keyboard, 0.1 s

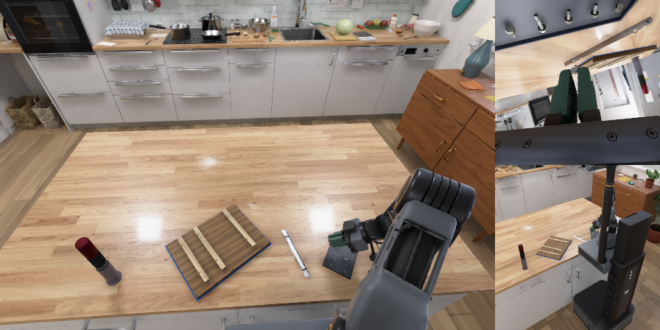R 300 763 436, -75 66 11, -28 -16 -95, 6. Base. Camera 829, 0 68 73, 100 0 0

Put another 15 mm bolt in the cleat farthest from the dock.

> a17 k3 q5 l4 x6
